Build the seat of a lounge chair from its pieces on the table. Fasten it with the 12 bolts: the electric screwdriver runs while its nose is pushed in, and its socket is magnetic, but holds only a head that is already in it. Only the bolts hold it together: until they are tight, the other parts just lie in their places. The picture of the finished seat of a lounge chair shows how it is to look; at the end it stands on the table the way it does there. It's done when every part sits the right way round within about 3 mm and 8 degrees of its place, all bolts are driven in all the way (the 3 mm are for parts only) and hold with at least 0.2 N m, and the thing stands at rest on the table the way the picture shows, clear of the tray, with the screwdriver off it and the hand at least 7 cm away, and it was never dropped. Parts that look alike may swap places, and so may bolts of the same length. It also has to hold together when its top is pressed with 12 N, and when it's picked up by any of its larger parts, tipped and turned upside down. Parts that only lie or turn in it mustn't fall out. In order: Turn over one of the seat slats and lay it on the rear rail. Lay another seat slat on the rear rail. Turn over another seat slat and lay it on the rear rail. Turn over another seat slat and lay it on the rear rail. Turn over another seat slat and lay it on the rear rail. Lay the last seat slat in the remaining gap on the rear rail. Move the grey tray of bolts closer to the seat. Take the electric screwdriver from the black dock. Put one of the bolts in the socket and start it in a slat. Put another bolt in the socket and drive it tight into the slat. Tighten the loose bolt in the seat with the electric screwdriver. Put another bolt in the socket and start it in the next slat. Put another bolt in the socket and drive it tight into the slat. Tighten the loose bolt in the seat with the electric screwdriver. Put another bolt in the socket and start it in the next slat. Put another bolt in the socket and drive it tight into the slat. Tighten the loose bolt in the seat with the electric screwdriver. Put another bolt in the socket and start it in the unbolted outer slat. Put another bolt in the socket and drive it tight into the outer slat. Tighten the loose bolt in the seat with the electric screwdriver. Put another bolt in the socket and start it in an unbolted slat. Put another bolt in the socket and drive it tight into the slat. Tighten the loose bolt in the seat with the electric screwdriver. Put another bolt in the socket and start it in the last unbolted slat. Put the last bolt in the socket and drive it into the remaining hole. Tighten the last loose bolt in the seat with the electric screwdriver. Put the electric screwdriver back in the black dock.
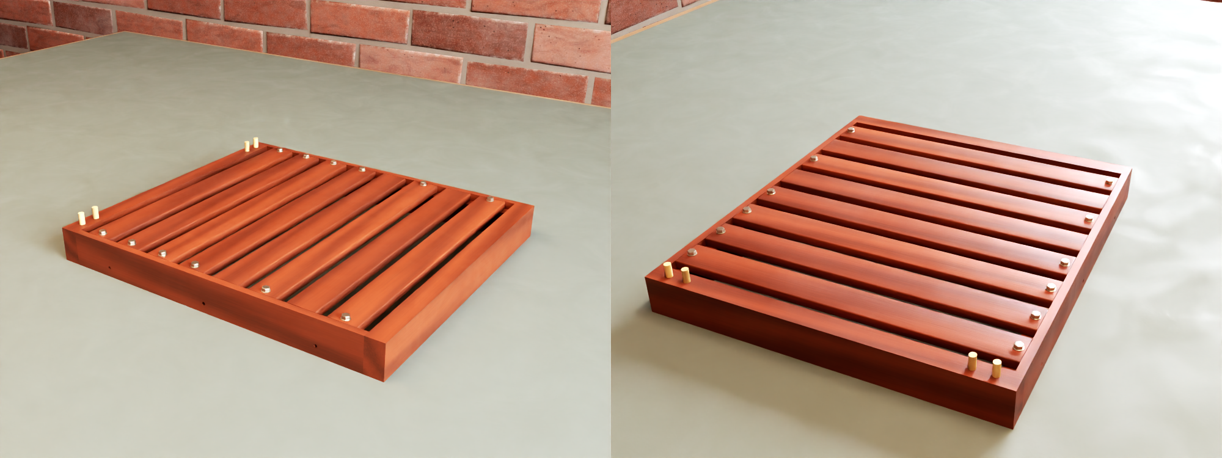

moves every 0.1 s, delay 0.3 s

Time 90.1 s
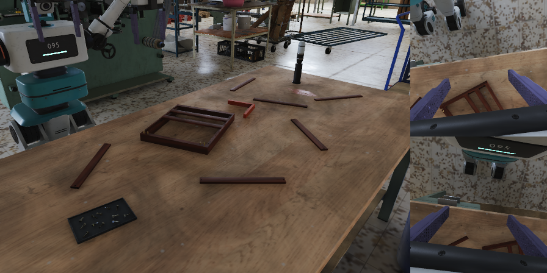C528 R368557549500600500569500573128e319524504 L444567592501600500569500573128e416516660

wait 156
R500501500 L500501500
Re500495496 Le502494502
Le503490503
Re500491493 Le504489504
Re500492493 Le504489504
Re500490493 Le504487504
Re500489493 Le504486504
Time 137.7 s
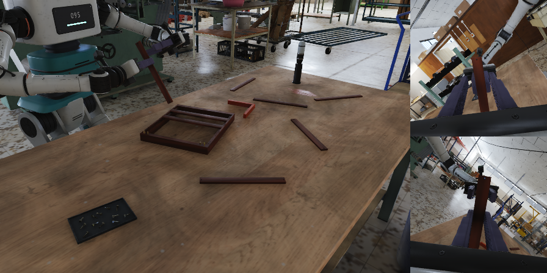C528 R450577542542500591578450464023e348571466 L449568550456500410422550538046e440575676

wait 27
L499500499
L497500496
L495500493
L494500490
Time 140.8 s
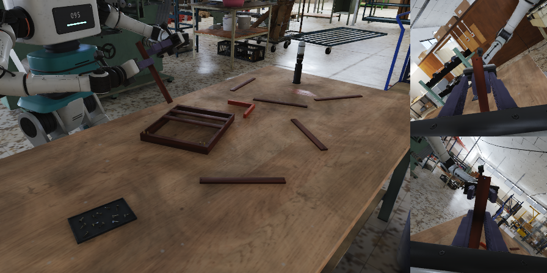C528 R450577542542500591578450464023e348571466 L448568550457500410422550538046e440575675

L495500490
L495500491e504498496
L497500493
L499500496
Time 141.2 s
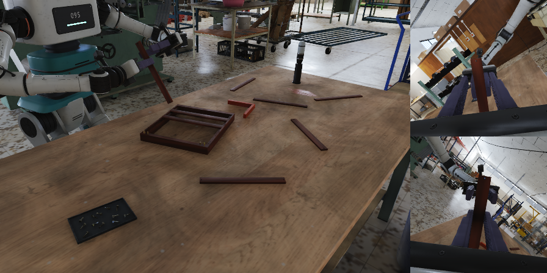C528 R450577542542500591578450464023e348571466 L446569546457500410422550538046e441576674

L499500498
hold
hold
L500500500500500500460
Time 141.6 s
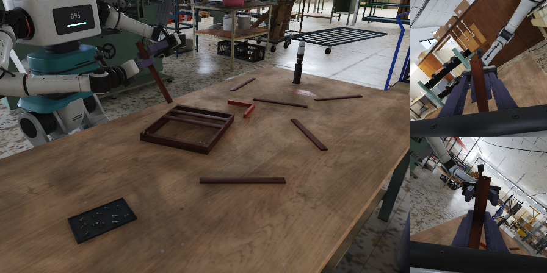C528 R450577542542500591578450464023e348572466 L445569544457500410422550538046e442576672

L500500500500500500460
L500500500500500500460
hold
hold
L500500500500500500469
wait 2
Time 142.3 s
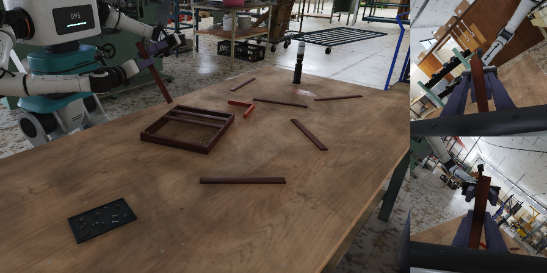C528 R450577542542500591578450464023e348572466 L445569543457500410422550538032e442576672

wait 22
R500500500500500500522
hold
hold
hold
hold
hold
hold
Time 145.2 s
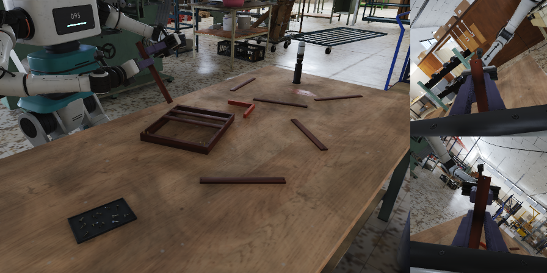C528 R451577542542500591578450464023e348572466 L445569543457500410422550538024e442576672

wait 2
R500500499
R498500496
R495500490
R491500483
R487500476498500500500e485491493
R484501472496500500506 L501500501
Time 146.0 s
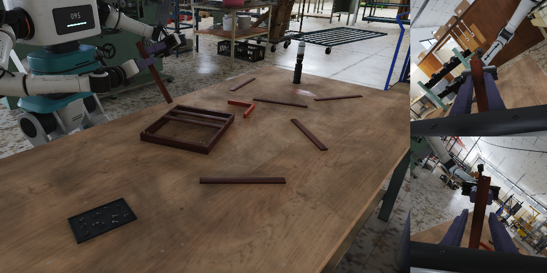C528 R450577542542500591578450464045e348572466 L445569543457500410422550538024e442576672

R480502472492500500500 L502500505
R477505474487499501500 L505502508501500499500
R475506479482498501500 L507505510503500496500
R475507482479498501500 L509509510505501492500
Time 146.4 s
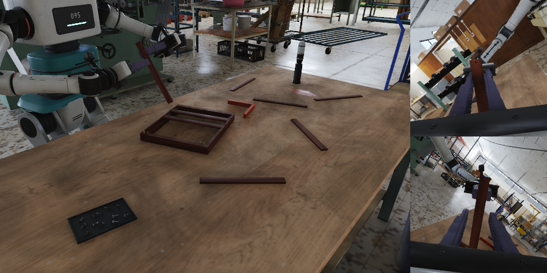C528 R445577532542503591578448465045e342568463 L445569544457500410422550538024e442575672

R475508484478497501500 L510515509507501488500
R474508485477496501500 L510520506510502485500
R474508486476495502500 L510523501512503483500
R474507485476495503500 L510525498513504481500
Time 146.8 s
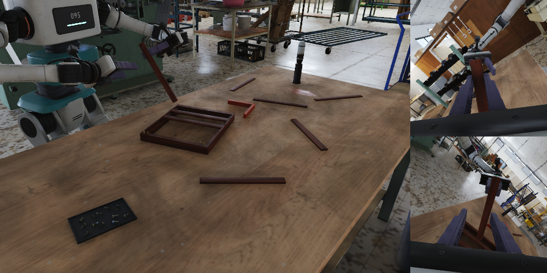C528 R436579523541522588579443477051e332559459 L447570547457505410424552539024e442573674

R474507484476494503500 L510526497513505480500
R474506484477493503500 L510526497514505480500
R474506484477493503500e494485500 L510525498514506481500
R473507484477492504500 L511525499514507481500
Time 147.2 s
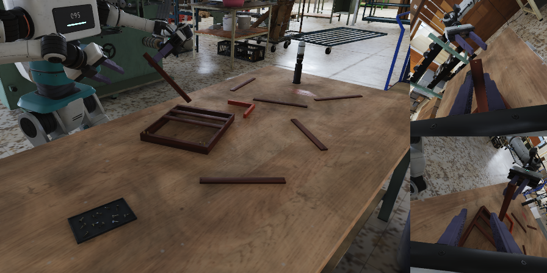C528 R425583516536552577581441503051e325551458 L452579549457528414439561551024e446567672

R473507483478492505500 L511525499514508482500
R473506482478492506500 L511526499514509482500
R473504482478491506500 L511523499514510483500
R472503483479490506500 L511523500515510484500
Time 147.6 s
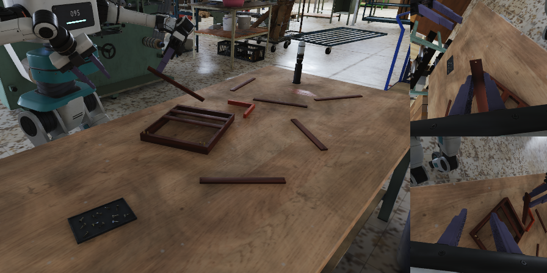C528 R412586508525580554581452534051e322544457 L457592548463560429467563570024e450558664

R473503483480490507500 L511523501515511484500
R475503484481491508500 L511523501516512485500
R479502487484493507500 L511522500516512486500
R484501490488495505500 L511522500516512487500
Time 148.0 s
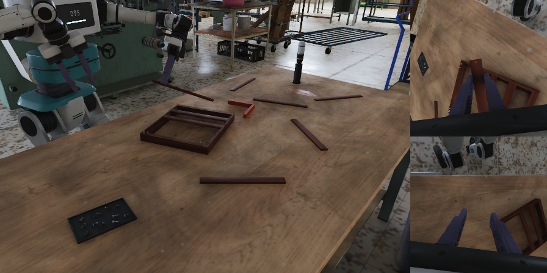C528 R400588500513595527578474557051e322541457 L462603548472582449493551586024e453553651

R489500493492496504500 L512522501516512487500
R494500496496497503500e502495501 L512521501515512488500
R498501498498499501500 L510521500514511491500
L507520500511508493500
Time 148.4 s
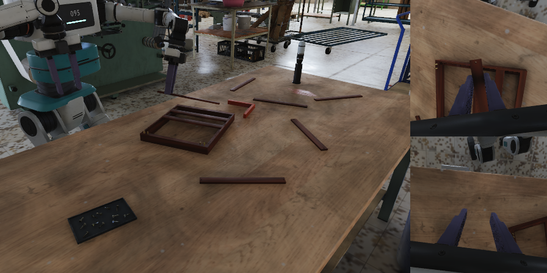C528 R391589494502600504573496569051e325540457 L466613548483595475518528594024e454548636

L505516500507506495500
L503515501504504497500
R500500501 L501510500
L500506500
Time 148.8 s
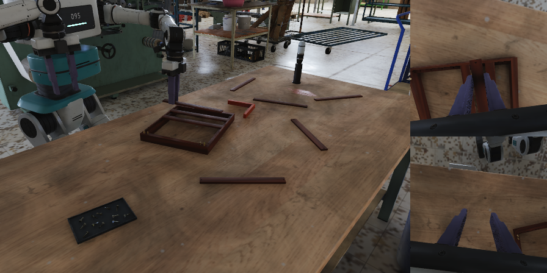C528 R389589493500600499571501570051e325539457 L471622548495600498536504593024e451549621

hold
hold
hold
hold
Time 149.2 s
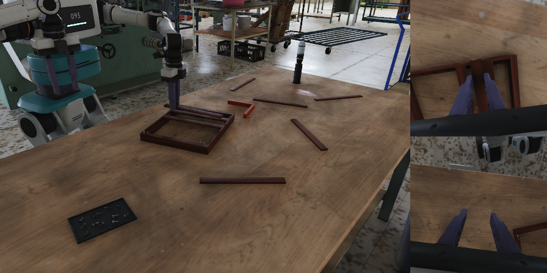C528 R389589493500600499571501570051e325539457 L472626548497600501539500592024e450550618

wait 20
L500501500
L501503499
L502505497501499500500
L503508494
L504510493500499499500
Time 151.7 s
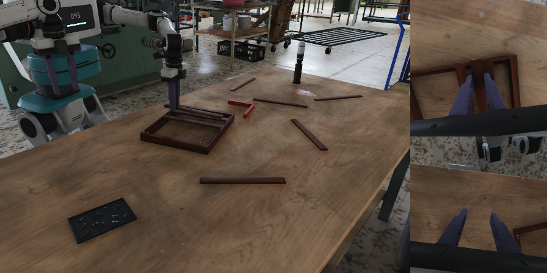C528 R389589493500600499571501570051e325539457 L472627548497600501539500592024e450551618

L504510495
R500500500 L503508497
L502506498
L501504499
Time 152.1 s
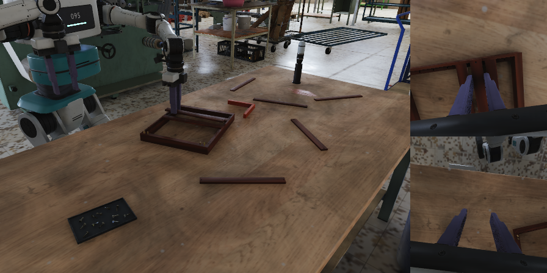C528 R389589493500600499571501570051e325539457 L473631546497600502537499593024e448552614

L502502499
L502500499
L502500499
L502500499
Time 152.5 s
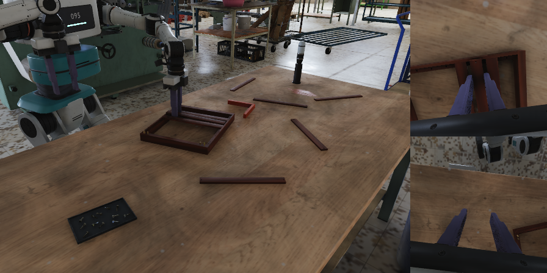C528 R389589493500600499571501570051e325539457 L474633545497600502537499593024e448554613

hold
hold
hold
hold
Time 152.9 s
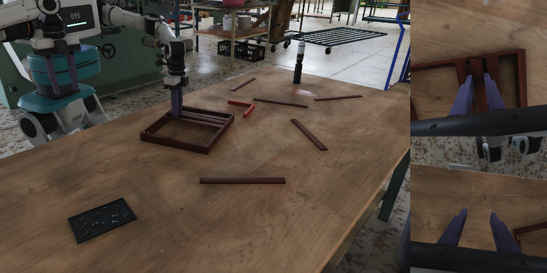C528 R389589493500600499571501570051e325539457 L474633545497600502537499593024e447554612

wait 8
L502500499
hold
hold
L501500500
hold
hold
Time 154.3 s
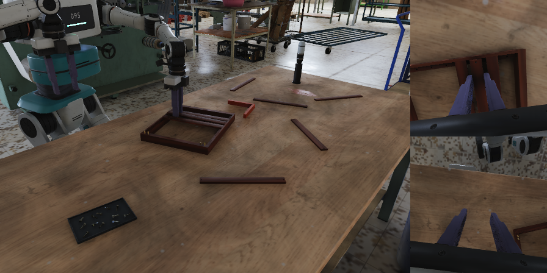C528 R389589493500600499571501570051e325539457 L475633545497600502537499593024e447554612

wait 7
L501500500500499500514
L501500500500499500505
hold
L500500500500500500500
hold
hold
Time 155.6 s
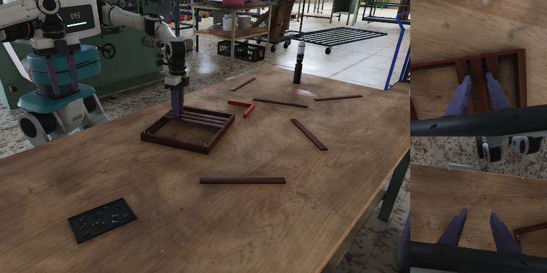C528 R389589493500600499571501570051e325539457 L475633545497600502537499593038e447554611

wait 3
L500498500
L499493500
L496487501
L491481503500500500523
